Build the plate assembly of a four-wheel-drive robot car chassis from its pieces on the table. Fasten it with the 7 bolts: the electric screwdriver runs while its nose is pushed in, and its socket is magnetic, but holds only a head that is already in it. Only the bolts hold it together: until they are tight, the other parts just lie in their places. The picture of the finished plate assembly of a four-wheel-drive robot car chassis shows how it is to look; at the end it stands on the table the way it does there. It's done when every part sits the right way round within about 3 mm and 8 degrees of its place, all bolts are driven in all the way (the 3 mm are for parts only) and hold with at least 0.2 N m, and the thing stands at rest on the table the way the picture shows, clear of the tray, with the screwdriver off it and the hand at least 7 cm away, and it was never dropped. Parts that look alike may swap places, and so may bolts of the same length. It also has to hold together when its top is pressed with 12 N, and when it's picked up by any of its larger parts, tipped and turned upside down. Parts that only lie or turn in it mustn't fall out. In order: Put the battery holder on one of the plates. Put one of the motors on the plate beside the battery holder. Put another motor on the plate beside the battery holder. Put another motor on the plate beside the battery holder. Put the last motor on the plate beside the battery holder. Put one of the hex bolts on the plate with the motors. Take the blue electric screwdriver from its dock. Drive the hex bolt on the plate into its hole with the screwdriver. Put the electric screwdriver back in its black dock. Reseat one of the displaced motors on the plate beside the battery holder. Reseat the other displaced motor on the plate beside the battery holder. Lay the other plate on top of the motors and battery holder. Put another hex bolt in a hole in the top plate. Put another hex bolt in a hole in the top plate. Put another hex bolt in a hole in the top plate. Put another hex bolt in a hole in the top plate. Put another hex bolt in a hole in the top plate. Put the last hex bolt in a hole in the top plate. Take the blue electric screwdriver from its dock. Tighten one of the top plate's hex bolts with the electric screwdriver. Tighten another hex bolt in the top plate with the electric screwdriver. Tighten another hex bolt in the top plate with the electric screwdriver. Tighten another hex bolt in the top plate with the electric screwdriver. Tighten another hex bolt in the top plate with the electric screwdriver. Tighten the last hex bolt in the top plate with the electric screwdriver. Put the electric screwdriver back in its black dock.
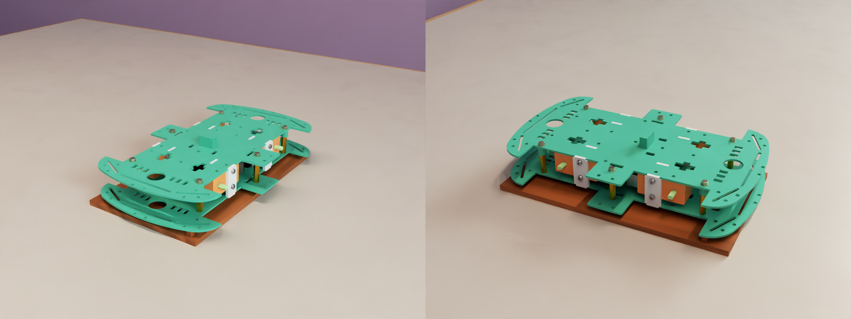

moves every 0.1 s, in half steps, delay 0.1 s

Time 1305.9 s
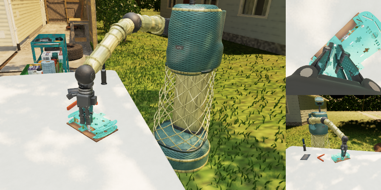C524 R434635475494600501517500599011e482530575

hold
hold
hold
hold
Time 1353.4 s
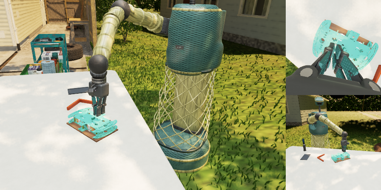C524 R451626476497600497419499558006e469520585

R510522474
R505518488500504500500
R500508497
hold
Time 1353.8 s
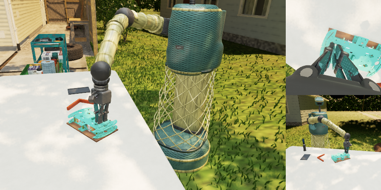C524 R453630470497600497423499564006e472526582

hold
hold
R500500500
hold
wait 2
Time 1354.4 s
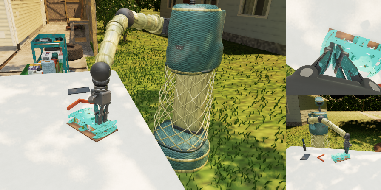C524 R453630470497600497423499564006e472526582

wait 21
R499502499
R496504496
R494510495
R493512493499500501500
R494514495
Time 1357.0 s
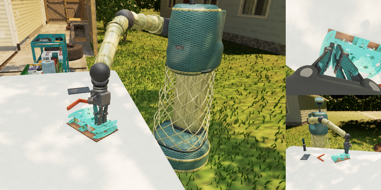C524 R452632470497600497423499564006e472528581

R496510496
R499506499
R500502500
R503502500
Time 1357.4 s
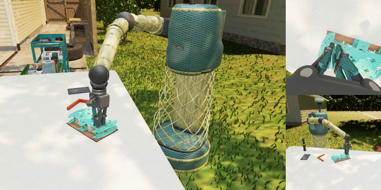C524 R451634469496600497423499564006e472530581

R501502499500498500500
hold
R499502501
R499500501
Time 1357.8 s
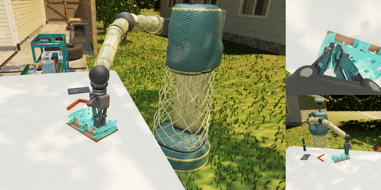C524 R451634469496600497422499563006e472531581

R500498497
R501500499
R500500500
R499500501
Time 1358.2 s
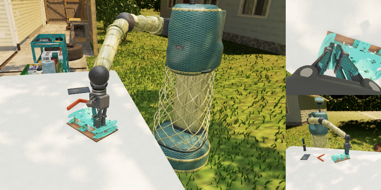C524 R451634469496600497422499563006e472531580

hold
R501502501
hold
R501502501
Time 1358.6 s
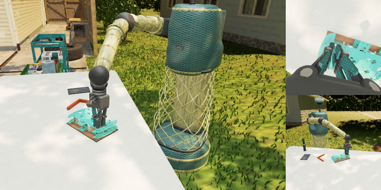C524 R451635469496600496422499563006e472531580

hold
hold
hold
hold
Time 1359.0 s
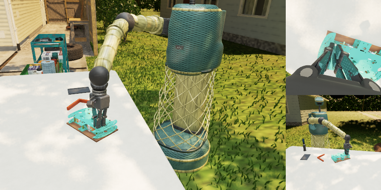C524 R451635469496600496422499563006e472531580

hold
R500500500500500500515
R500500500500500500505
hold
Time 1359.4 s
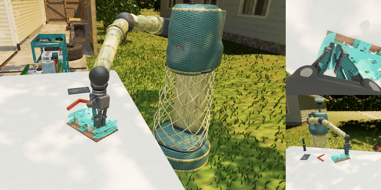C524 R451635469496600496422499563019e472531580

hold
hold
hold
hold
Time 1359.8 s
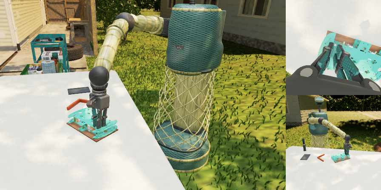C524 R451635469496600496422499563011e472531580

hold
hold
hold
hold
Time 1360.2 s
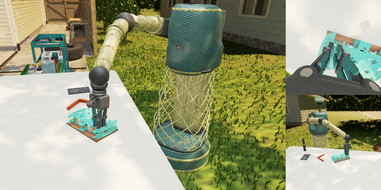C524 R451635469496600496422499563011e472531580

hold
hold
hold
hold
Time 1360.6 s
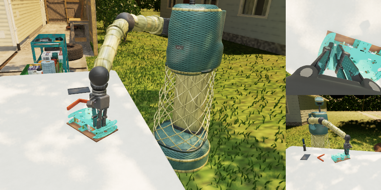C524 R451635469496600496422499563011e472531580

hold
hold
hold
hold
hold
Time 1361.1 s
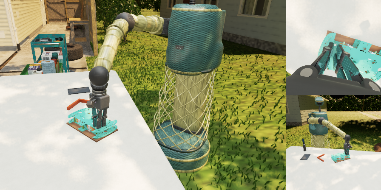C524 R451635469496600496422499563011e472531580

hold
hold
hold
hold
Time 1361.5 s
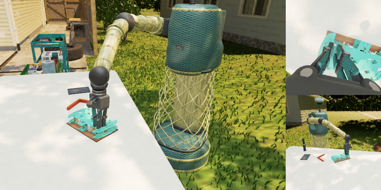C524 R451635469496600496422499563011e472531580

hold
hold
hold
hold
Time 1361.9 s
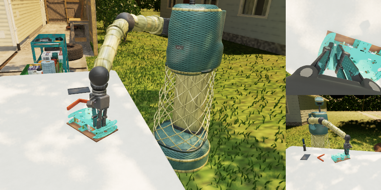C524 R451635469496600496422499563011e472531580

hold
hold
hold
hold
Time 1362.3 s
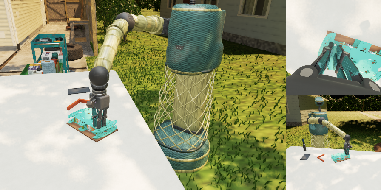C524 R451635469496600496422499563011e472531580

hold
hold
hold
hold
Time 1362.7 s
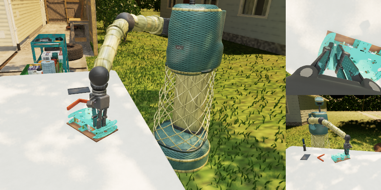C524 R451635469496600496422499563011e472531580

hold
hold
hold
hold
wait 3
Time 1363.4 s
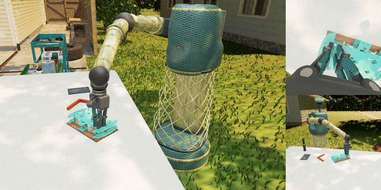C524 R451635469496600496422499563011e472531580

hold
hold
hold
hold
hold
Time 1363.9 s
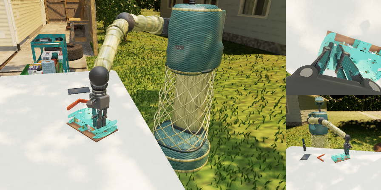C524 R451635469496600496422499563011e472531580

hold
hold
hold
hold
hold
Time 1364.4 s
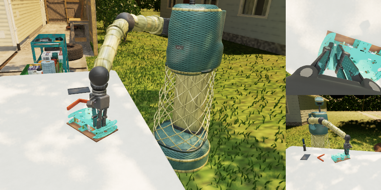C524 R451635469496600496422499563011e472531580

hold
hold
hold
hold
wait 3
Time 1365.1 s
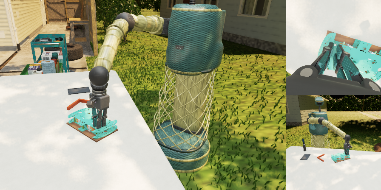C524 R451635469496600496422499563011e472531580

hold
hold
hold
hold
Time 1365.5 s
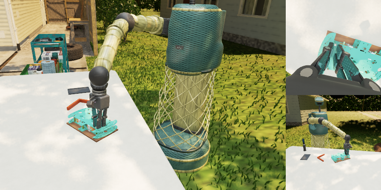C524 R451635469496600496422499563011e472531580

hold
hold
hold
hold
hold
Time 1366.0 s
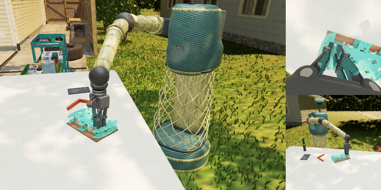C524 R451635469496600496422499563011e472531580

hold
hold
hold
hold
hold
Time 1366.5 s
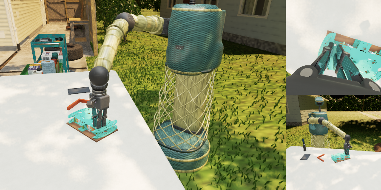C524 R451635469496600496422499563011e472531580

hold
hold
hold
hold
hold
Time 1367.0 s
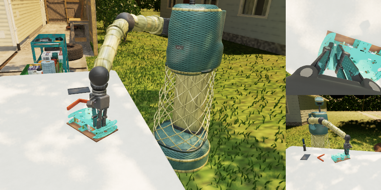C524 R451635469496600496422499563011e472531580

hold
hold
hold
hold
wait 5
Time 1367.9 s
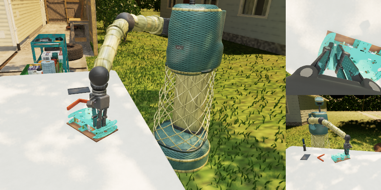C524 R451635469496600496422499563011e472531580

hold
hold
hold
hold
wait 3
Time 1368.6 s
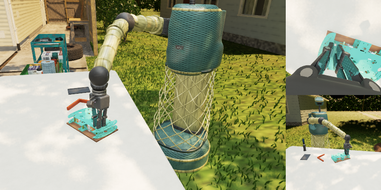C524 R451635469496600496422499563011e472531580

hold
hold
hold
R500494500
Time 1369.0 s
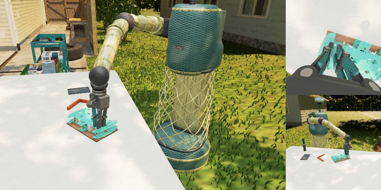C524 R451635469496600496422499563011e472531580

R499486501500500500540
R499468501500500500540
R500448500500500500539
R501434501
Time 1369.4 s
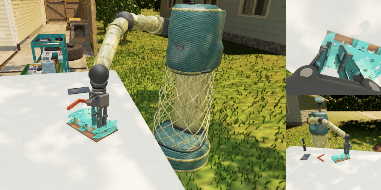C524 R451630469496600496422499563051e472527581

R503428503e502452510
R501442501
R501460499
R500480500
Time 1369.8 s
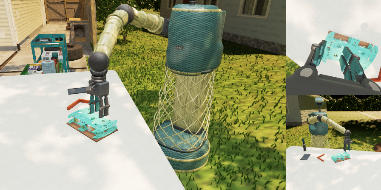C524 R451618469496600496422499563051e472520583

hold
R500500500
hold
hold
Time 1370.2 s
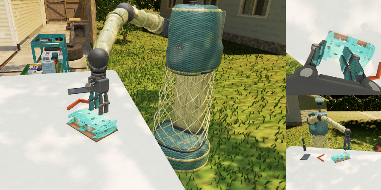C524 R451615469496600497422499563051e472518583

hold
hold
B500500498
R489500509500502500500 B500500489
R463500526500506500500 B500500476
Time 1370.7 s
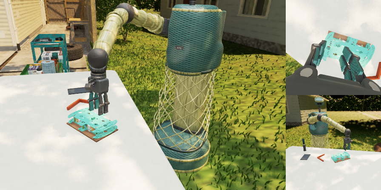C524 R448616471496600497424499564051e470518585

R434498548499510499500 B500500462
R421498563499512499500 B500500449
R422498567499512499500 B500500439
R436498564500510500500 B500500432
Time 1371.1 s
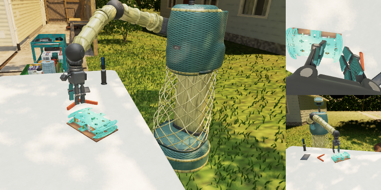C524 R407616507496600497440500580051e449513614

R453498557500508500500 B500500427
R469498542500506500500 B500500426
R484498526 B500500427
R499498504 B500500432
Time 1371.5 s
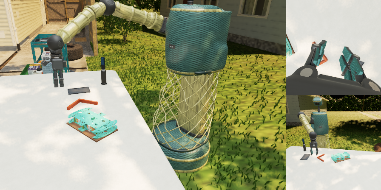C524 R369616562495600498463500593051e435511654

R512498481500498500500 B500500441
R522500455500494500500 B500500451
R530500435501492501500 B500500464
R536500416503490500500 B500500478
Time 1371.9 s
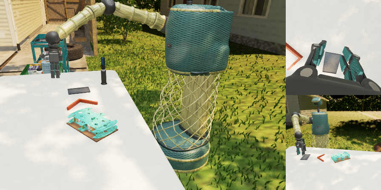C524 R357615589495600498473500596051e435513673

R539500403503488500500e525524428
R541502405501488501500
R533500425499492501500
R521502457500494500500
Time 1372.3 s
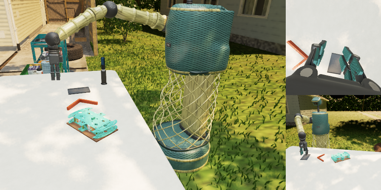C524 R364616573495600499468500595051e439518662

R508498480
hold
hold
hold
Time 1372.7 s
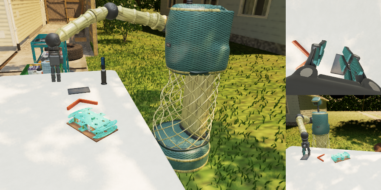C524 R365616571495600499466499594051e440519659

hold
hold
hold
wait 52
R503492503
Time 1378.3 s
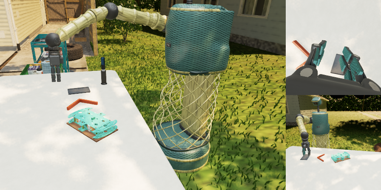C524 R365616571495600499466499594051e440519659

R507482507500502500500
R513464515500504500500
R519448520500506500500
R528430531499510499500
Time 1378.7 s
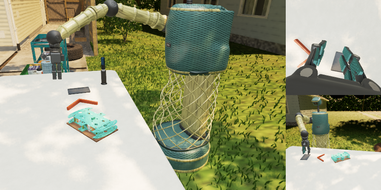C524 R367609573495600499469499595051e440511663

R539420541500512497500
R543420548500512497500
R546428547501514499500e519410550
R546440553500516497500
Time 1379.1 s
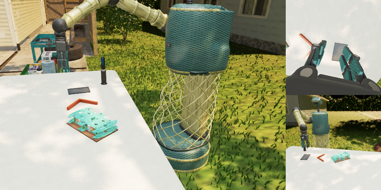C524 R376593583495600499478500597051e443491675

R551450560501518496500
R554460568501518496500e524424560
R558468570501518496500
R561478572501520496500
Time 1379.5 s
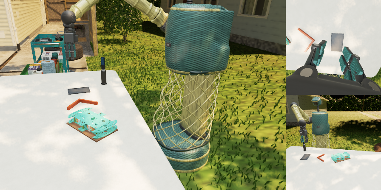C524 R387584596497600499491501600051e448474688

R561486575500520497500
R560492574500520497500
R561498572503522497500e535448545
R564506569503522497500
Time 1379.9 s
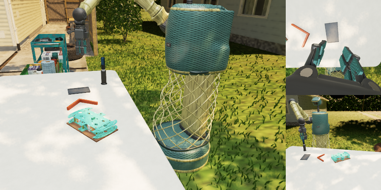C524 R401582612497600499506501600051e455462701

R564514572501520496500
R561516575501520496500e532460542
R561514575501520496500
R561512569501520499500
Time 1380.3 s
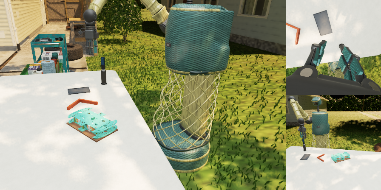C524 R414585628499600499521501598051e462453710

R560514568501520499500
R549518559503516497500
R535520545503512497500
R520518526501508499500
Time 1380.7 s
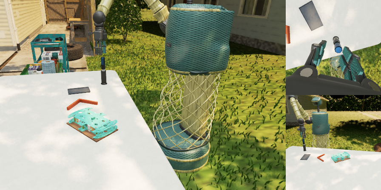C524 R424588639500600500532500595051e467448715

R510514509
R506508503
hold
hold
